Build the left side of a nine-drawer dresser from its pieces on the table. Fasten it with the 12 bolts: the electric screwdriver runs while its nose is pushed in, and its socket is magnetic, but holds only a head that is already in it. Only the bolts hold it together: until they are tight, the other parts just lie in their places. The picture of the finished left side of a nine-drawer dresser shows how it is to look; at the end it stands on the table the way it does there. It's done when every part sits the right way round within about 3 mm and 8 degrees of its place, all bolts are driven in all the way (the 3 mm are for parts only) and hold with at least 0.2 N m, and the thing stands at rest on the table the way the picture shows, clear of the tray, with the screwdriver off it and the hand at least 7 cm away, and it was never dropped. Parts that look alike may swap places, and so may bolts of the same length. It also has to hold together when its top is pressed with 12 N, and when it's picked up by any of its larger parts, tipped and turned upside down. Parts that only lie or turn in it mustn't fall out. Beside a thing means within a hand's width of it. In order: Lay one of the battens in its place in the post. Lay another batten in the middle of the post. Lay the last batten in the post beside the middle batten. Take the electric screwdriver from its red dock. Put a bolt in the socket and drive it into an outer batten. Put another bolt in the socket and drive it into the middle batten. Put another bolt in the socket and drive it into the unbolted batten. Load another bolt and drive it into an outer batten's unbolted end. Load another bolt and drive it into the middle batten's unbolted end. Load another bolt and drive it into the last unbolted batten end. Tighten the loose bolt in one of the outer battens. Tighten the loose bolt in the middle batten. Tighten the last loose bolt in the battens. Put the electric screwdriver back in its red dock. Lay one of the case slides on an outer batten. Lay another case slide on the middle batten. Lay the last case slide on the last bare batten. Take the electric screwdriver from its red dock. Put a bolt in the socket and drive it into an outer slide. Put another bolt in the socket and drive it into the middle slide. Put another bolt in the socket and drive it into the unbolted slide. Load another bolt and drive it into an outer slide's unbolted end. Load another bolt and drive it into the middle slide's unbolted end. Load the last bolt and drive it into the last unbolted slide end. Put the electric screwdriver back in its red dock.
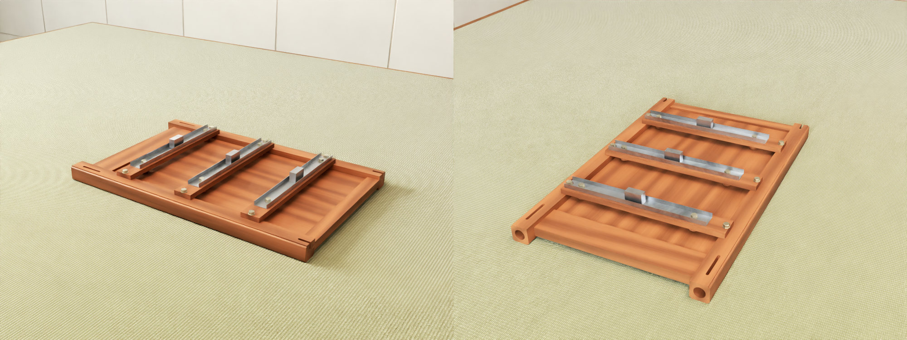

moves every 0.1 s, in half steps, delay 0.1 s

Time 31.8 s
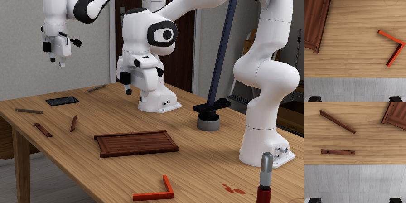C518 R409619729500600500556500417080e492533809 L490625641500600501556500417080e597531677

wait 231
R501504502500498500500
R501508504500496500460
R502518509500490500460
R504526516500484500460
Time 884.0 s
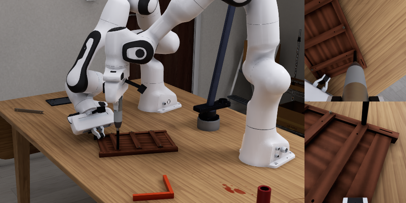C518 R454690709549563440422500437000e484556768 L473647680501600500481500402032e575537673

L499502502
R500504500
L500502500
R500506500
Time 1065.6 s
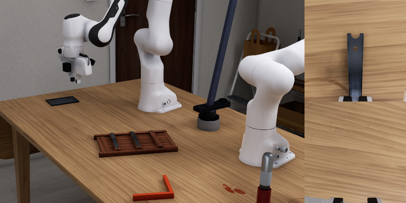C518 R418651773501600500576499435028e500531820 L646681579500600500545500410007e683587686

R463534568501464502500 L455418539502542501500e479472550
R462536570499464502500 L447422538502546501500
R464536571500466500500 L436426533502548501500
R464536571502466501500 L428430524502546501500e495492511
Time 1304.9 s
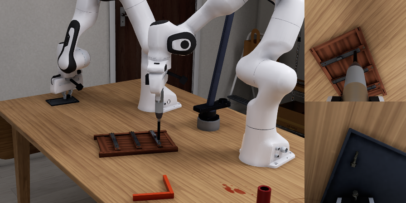C518 R395694853500600500440500420011e453550828 L512643697502600500481500402032e615534696

hold
hold
R501500498
hold
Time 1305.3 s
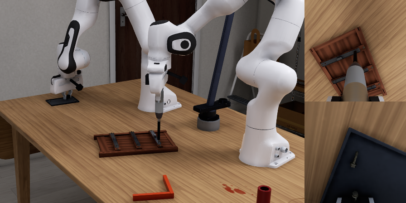C518 R396695853500600500440500420011e453550828 L512643697502600500481500402032e615534696

R500502500
R500502500
hold
hold
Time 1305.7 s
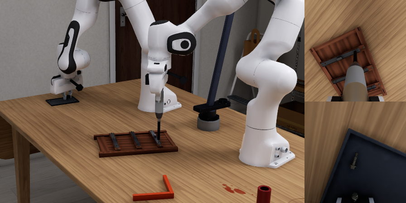C518 R396695853500600500440500420011e453551828 L512643697502600500481500402032e615534696

R500500500500500500489
hold
hold
hold
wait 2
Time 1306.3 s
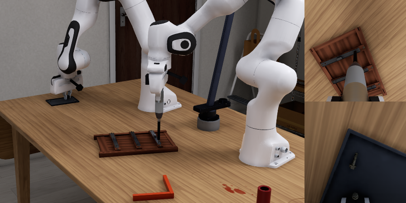C518 R396695853500600500440500420002e453551828 L512643697502600500481500402032e615534696

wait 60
L500500500
L500502500
L500502500
L500502500
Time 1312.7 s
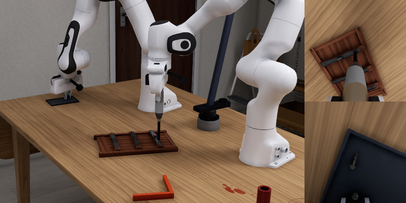C518 R396695853500600500440500420002e453551828 L512644697502600500481500402032e614534696

hold
L500504500
hold
hold
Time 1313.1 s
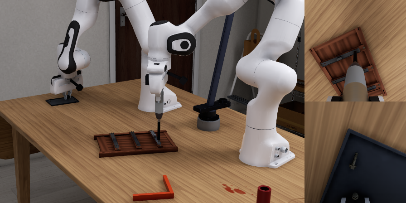C518 R396695853500600500440500420002e453551828 L512644697502600499481500402032e614534696

hold
hold
hold
hold
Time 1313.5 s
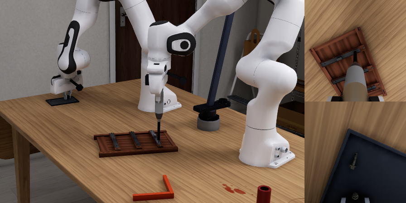C518 R396695853500600500440500420002e453551828 L512644697502600500481500402032e614534696

hold
hold
hold
L500502500
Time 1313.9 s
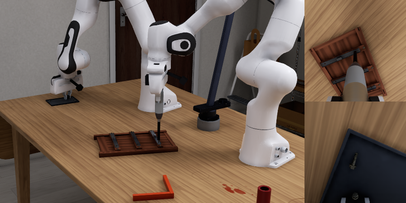C518 R396695853500600500440500420002e453551828 L512644697502600500481500402032e614534696

L500496500
L500490500
hold
hold
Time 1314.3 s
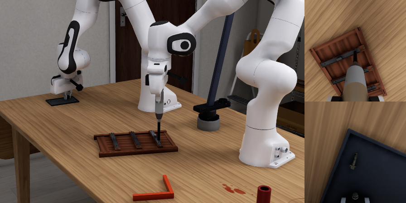C518 R396695853500600500440500420002e453551828 L512643697502600500481500402032e615534696

L498498499
hold
hold
hold
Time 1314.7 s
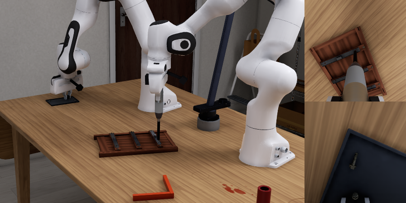C518 R396695853500600500440500420002e453551828 L512643697502600500481500402032e614534696

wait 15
L500500500
hold
L500502500
hold
L500502500
hold
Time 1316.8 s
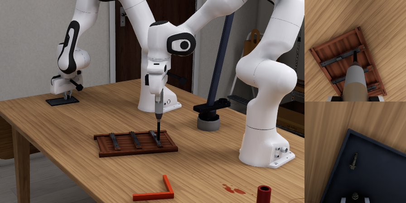C518 R396695853500600500440500420002e453551828 L512644697502600500481500402032e614534696

L500500500
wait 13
L502498501
hold
L500500500
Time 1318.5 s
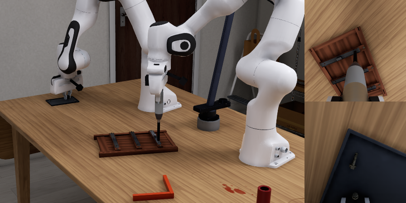C518 R396695853500600500440500420002e453551828 L512644697502600500481500402032e614534696

hold
L498502499
L500504500
L500504500
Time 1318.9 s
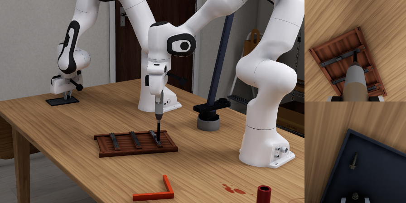C518 R396695853500600500440500420002e453551828 L512645697502600500481500402032e613534695

L500502500
L500500500
L500500500
hold
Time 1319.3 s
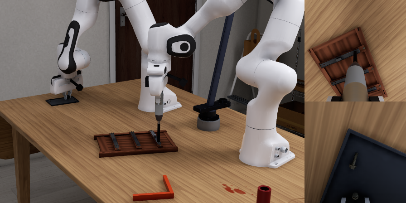C518 R396695853500600500440500420002e453551828 L512645697502600499481500402032e613534695

hold
hold
hold
hold
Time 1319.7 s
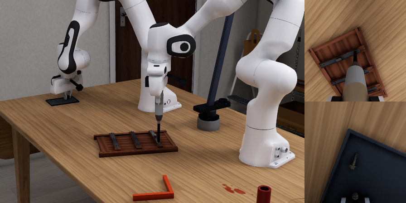C518 R396695853500600500440500420002e453551828 L512645697502600500481500402032e613534695

hold
hold
hold
hold
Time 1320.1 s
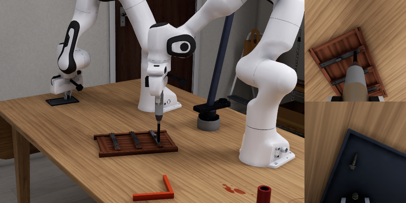C518 R396695853500600500440500420002e453551828 L512645697502600500481500402032e613534695

hold
L500496500
hold
hold
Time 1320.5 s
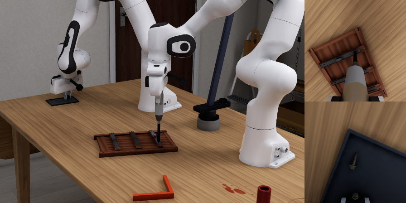C518 R396695853500600500440500420002e453551828 L512645697502600500481500402032e613534695

L500496500
Le506502508
L501498502
hold
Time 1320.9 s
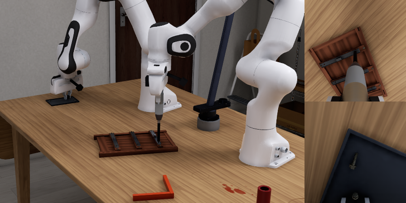C518 R396695853500600500440500420002e453551828 L512645697502600500481500402032e614534696

hold
hold
L498500499
L501502498
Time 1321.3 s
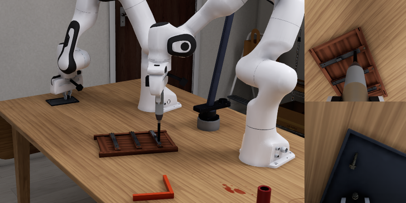C518 R396695853500600500440500420002e453551828 L512645697502600500481500402032e613534696

L501504498
hold
hold
hold
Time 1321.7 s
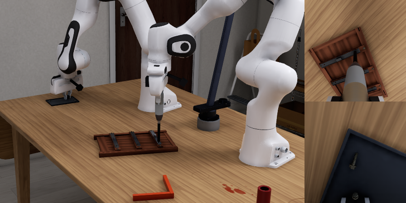C518 R396695853500600500440500420002e453551828 L512645697502600500481500402032e613534696

hold
hold
hold
hold
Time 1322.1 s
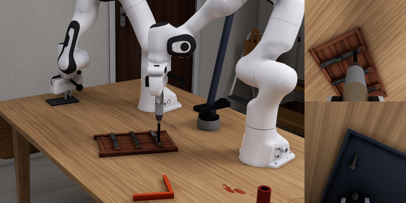C518 R396695853500600500440500420002e453551828 L512645697502600500481500402032e613534696

hold
hold
hold
L502502501
